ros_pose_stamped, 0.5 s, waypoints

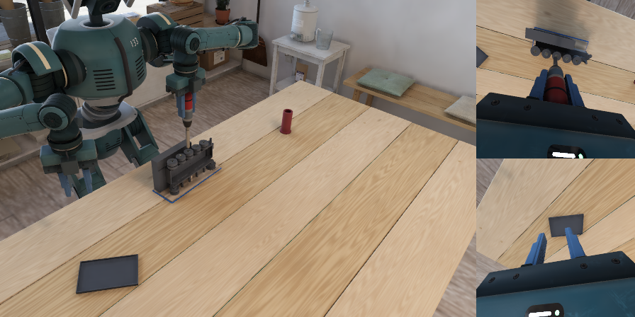R 398 -328 229, 0 0 -100, 50 86 0, 36. L 371 43 282, -2 0 -100, -5 100 0, 31. Base. Camera 1121 -616 850, -51 62 -60, 75 66 4
right_pose: {position: {x: 0.3983, y: -0.3284, z: 0.2286}, orientation: {x: 0.260, y: 0.966, z: -0.001, w: 0.000}}
right_gripper: {position: 0.0361}
left_pose: {position: {x: 0.3712, y: 0.0433, z: 0.2821}, orientation: {x: 0.027, y: -1.000, z: 0.002, w: 0.012}}
left_gripper: {position: 0.0308}
base: {forward: 0.0000, left: 0.0000, turn_left: 0.000}

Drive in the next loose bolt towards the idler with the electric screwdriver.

right_pose: {position: {x: 0.3983, y: -0.3283, z: 0.2289}, orientation: {x: 0.260, y: 0.966, z: -0.001, w: 0.000}}
left_pose: {position: {x: 0.3676, y: 0.0417, z: 0.2687}, orientation: {x: 0.027, y: -1.000, z: 0.002, w: 0.012}}
left_gripper: {position: 0.0000}
base: {forward: -0.0001, left: -0.0001, turn_left: 0.000}
